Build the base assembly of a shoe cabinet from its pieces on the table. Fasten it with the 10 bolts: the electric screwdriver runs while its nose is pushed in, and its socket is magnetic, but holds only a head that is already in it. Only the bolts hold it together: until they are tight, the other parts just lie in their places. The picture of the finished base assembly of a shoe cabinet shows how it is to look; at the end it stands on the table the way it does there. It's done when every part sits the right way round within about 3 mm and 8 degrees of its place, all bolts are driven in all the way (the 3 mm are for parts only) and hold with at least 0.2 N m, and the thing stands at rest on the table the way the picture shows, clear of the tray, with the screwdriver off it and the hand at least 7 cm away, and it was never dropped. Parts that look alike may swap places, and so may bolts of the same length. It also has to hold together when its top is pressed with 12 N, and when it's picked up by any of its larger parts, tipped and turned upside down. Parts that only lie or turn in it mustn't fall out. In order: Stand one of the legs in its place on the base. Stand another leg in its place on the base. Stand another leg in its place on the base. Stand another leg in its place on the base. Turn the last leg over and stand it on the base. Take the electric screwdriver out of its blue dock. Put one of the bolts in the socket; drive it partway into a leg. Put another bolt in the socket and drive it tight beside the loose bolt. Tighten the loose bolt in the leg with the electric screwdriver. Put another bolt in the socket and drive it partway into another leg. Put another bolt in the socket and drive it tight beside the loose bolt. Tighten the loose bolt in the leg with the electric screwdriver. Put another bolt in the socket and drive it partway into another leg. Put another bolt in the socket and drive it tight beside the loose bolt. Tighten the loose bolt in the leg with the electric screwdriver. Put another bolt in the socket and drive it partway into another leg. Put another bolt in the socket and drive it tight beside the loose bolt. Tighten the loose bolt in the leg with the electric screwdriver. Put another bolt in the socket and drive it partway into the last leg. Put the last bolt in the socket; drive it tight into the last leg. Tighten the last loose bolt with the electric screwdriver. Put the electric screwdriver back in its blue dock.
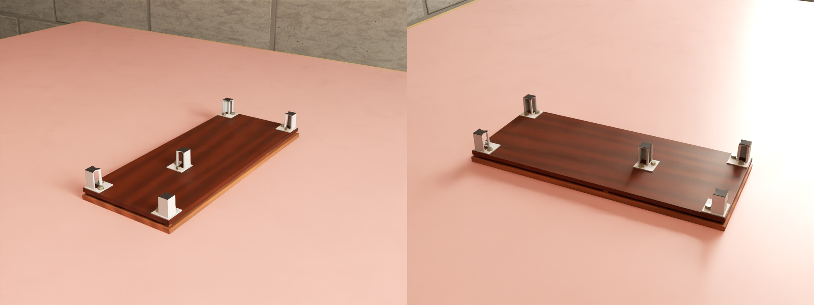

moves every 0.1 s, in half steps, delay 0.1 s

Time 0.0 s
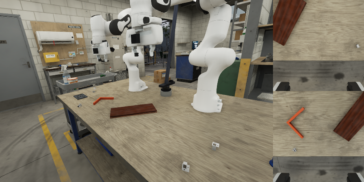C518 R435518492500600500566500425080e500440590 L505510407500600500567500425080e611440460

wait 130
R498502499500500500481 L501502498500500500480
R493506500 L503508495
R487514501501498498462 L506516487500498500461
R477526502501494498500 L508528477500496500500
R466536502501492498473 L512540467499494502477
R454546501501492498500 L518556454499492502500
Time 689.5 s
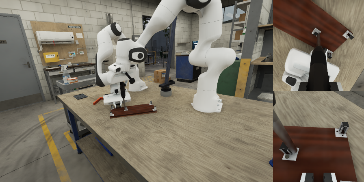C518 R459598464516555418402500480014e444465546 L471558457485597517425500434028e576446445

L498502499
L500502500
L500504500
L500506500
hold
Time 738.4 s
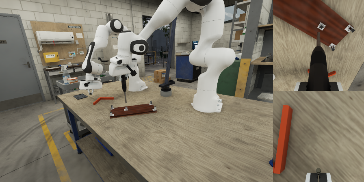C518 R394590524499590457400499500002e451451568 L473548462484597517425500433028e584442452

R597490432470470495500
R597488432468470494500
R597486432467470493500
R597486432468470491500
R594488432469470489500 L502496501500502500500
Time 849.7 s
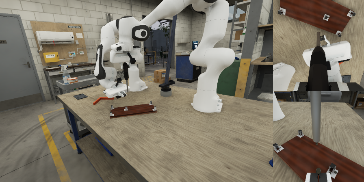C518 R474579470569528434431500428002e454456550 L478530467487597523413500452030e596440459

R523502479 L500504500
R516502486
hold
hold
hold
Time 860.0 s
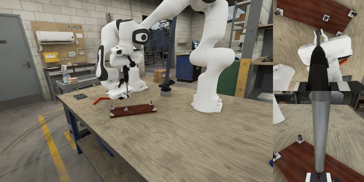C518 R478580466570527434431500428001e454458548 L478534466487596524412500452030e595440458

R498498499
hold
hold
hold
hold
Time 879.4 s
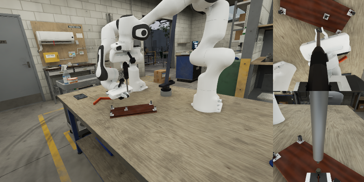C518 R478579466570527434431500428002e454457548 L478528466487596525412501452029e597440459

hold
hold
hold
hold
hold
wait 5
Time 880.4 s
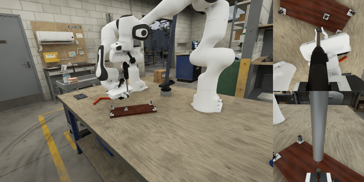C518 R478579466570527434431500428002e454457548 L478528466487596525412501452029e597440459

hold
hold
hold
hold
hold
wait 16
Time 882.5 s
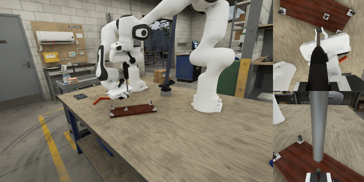C518 R478579466570527434431500428002e454457548 L478528466487596525412501452029e597440459

hold
hold
hold
hold
hold
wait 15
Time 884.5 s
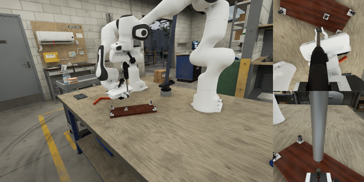C518 R478579466570527434431500428002e454457548 L478528466487596525412501452029e597440459

hold
hold
hold
hold
hold
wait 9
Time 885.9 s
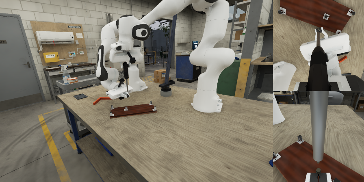C518 R478579466570527434431500428002e454457548 L478528466487596525412501452029e597440459

hold
hold
hold
hold
hold
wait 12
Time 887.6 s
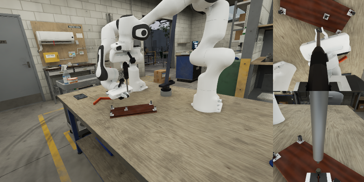C518 R478579466570527434431500428002e454457548 L478528466487596525412501452029e597440459

hold
hold
hold
hold
hold
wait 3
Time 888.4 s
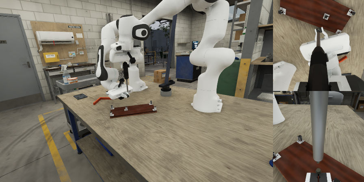C518 R478579466570527434431500428002e454457548 L478528466487596525412501452029e597440459

hold
hold
hold
hold
hold
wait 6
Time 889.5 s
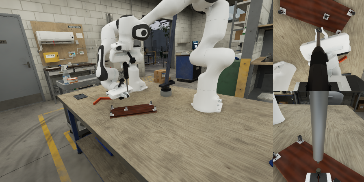C518 R478579466570527434431500428002e454457548 L478528466487596525412501452029e597440459

R494500506
R485500512
R470502524502500504500
R456504536506500506500
R438506548509500508500
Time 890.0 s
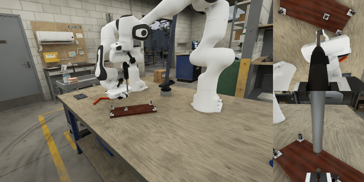C518 R474580470569529434431499428002e454456551 L478528466487596525412501452029e597440459

R424508558511500512500
R415508564514502516500
R413508565518502516500
R409508563520502517500
R410510561519500519500
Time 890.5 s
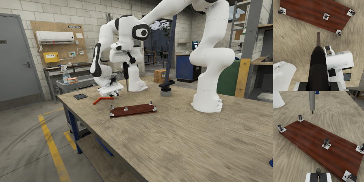C518 R455581484565543437430500429002e454453557 L478528465487596525412501452029e597440459

R411512564519500519500
R411512564519502519500
R408512564519502519500
R408512562519502519500
R406510561519502519500
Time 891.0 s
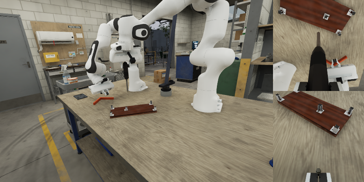C518 R432584500555562444429500429002e454450563 L478528466487596525412501452029e597440459

R407510563520502517500
R408512564520502517500
R411512564520502520500
R409510563520502520500
R405508565519502519500
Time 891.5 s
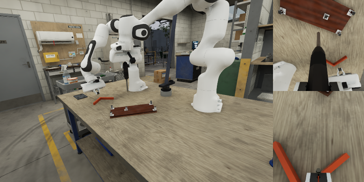C518 R408587517543579456428500430002e451451566 L478528466487596525412501452029e597440459

R405510565519502519500
R409510563519502519500
R411512564521502519500
R407512563521502519500
R407512563519502519500
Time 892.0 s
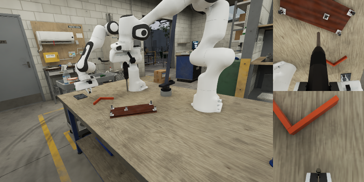C518 R381589536527592471427500432002e444455567 L478528466487596525412501452029e597440459

R407512563519502519500
R407512566521502519500
R405510565521502519500
R408512564519502519500
R412514562517502518500
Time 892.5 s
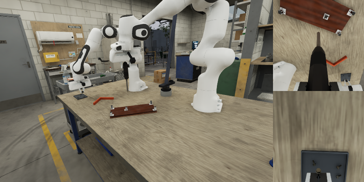C518 R357592552512598487426500433002e435462565 L478528466487596525412501452029e597440459

R424518555516500515500
R437522545515500514500
R456526531511500512500
R472528518507502507500
R487524506
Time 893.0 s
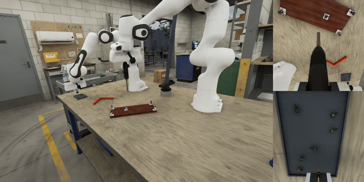C518 R341597564501600499426500433002e428471563 L478528466487596525412501452029e597440459

R494518501
R498510499
hold
hold
hold
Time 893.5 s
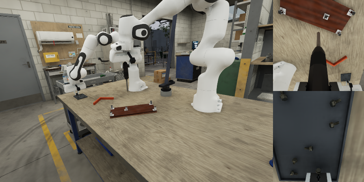C518 R339600565500600500425500434002e427473562 L478528466487596525412501452029e597440459

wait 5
R502504501
R504510500
R506512502
hold
hold
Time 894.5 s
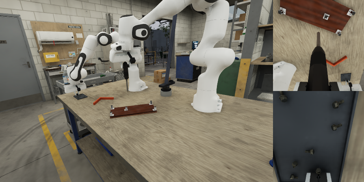C518 R340602565500600500425500434002e426473562 L478528466487596525412501452029e597440459

hold
hold
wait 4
R500502500
hold
R500504500
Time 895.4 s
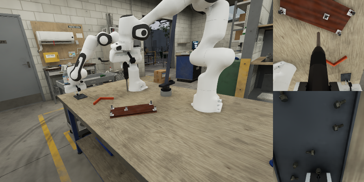C518 R340602565500600500425500434002e426473562 L478528466487596525412501452029e597440459

hold
hold
R500502500
hold
hold
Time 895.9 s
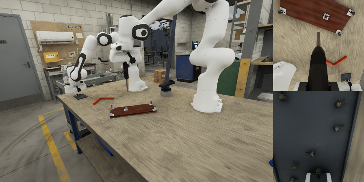C518 R340603565500600500425500434002e426474562 L478528466487596525412501452029e597440459

hold
hold
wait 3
R500500500500500500515
R500500500500500500512
hold
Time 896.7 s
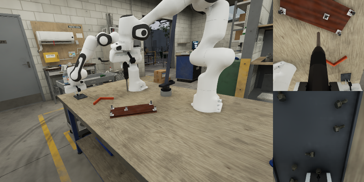C518 R340603565500600500425500434014e426474562 L478528466487596525412501452029e597440459

hold
hold
hold
hold
hold
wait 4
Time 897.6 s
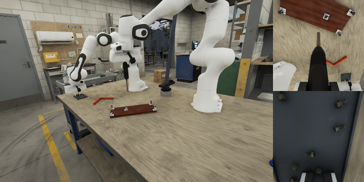C518 R340603565500600500425500434014e426474562 L478528466487596525412501452029e597440459

hold
hold
hold
hold
hold
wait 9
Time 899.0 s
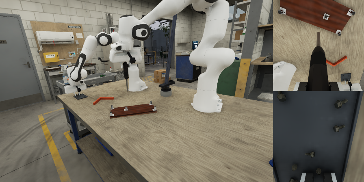C518 R340603565500600500425500434014e426474562 L478528466487596525412501452029e597440459

hold
hold
hold
hold
hold
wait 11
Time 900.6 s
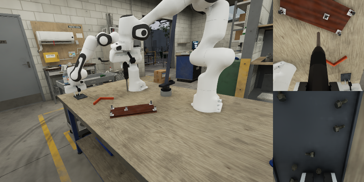C518 R340603565500600500425500434014e426474562 L478528466487596525412501452029e597440459

hold
hold
hold
hold
hold
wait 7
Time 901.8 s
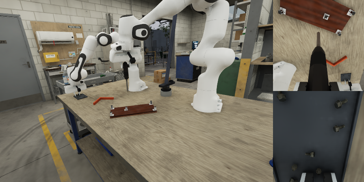C518 R340603565500600500425500434014e426474562 L478528466487596525412501452029e597440459

hold
hold
hold
hold
hold
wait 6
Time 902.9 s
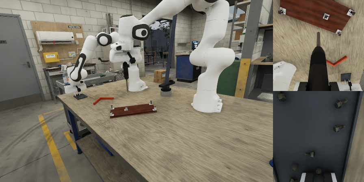C518 R340603565500600500425500434014e426474562 L478528466487596525412501452029e597440459

hold
hold
hold
hold
hold
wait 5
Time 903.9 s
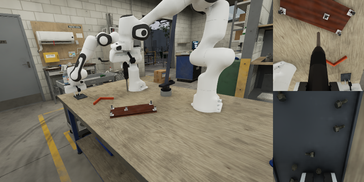C518 R340603565500600500425500434014e426474562 L478528466487596525412501452029e597440459

hold
hold
hold
hold
hold
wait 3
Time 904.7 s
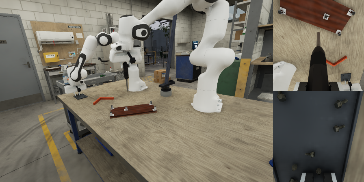C518 R340603565500600500425500434014e426474562 L478528466487596525412501452029e597440459

hold
hold
hold
hold
hold
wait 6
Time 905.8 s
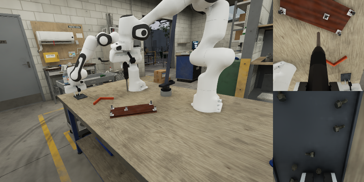C518 R340603565500600500425500434014e426474562 L478528466487596525412501452029e597440459

hold
R498496499 L495502497
R497490501 L489506491500498500500
R500478500 L480514480500494500500
R503464499 L469520468499490502500
R509454489498498499500 L456530455497486501500
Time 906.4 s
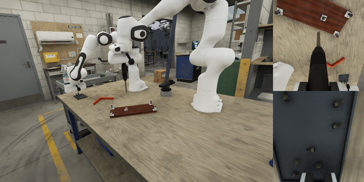C518 R340600565500600500425500434014e427473562 L475531463487596524414501450029e594440458

R519450479495496497500 L444538442497484501500
R536456463493492493500 L438544438498484499500
R550464449492490490500 L435544439499484502500
R562478433489488488500 L442542446499484502500
R571490427487486487500 L453542455499486502500
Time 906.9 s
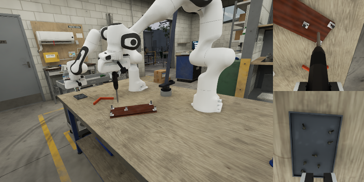C518 R351589554506600493430499428014e437462564 L459542446484597520422500437029e576446445

R575496425486484484500 L467538469499492502500
R578496420488482482500 L480534480500494500500
R577498419488484482500 L490524489
R578502417488484482500 L497516498
R577504419488484482500 L500506500
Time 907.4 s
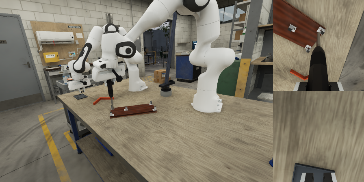C518 R369588536520597485440500420014e442458563 L454550441483597519426500433029e569450440

R576504420488484482500
R577502421488484482500
R578500420489484481500 L500498500
R579500418489484481500
R578500420490484482500
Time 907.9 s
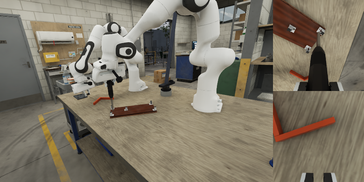C518 R389588515537591480453500412014e445457560 L454551441483597519426500433029e568450440

R580500421491484480500
R582500422491484480500
R582502422491484480500
R581500419491484480500
R579502418493484478500
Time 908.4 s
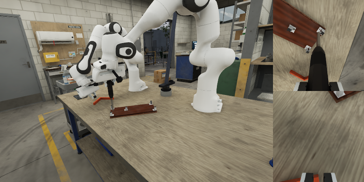C518 R410589494555581480466500406014e446459555 L454551441483597519426500433029e568450440

R578504420494484480500
R577504421494484480500
R581502419494484480500
R579500422494484480500
R576498423496484481500
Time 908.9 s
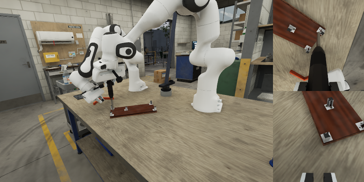C518 R432589473571569486481500402014e445465546 L454551441483597519426500433029e568450440

R567502429496486481500
R561512435496488483500
R548522452497492486500
R536528466499494490500
R517530480499496494500
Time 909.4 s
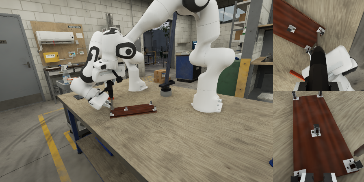C518 R448593456582557495493500400014e443477535 L454551441483597519426500433029e568450440

R508528491
R499522497
R498514499
R500510500
R500506500
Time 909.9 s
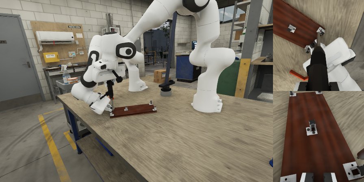C518 R449598455583556495494500400014e441482533 L454551441483597519426500433029e568450440

R501506503
R499504502
R499506502
R500506500
hold
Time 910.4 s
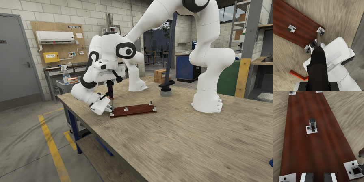C518 R449598455583556495494499400014e441482533 L454551441483597519426500433029e568450440

R502508501
hold
hold
hold
hold
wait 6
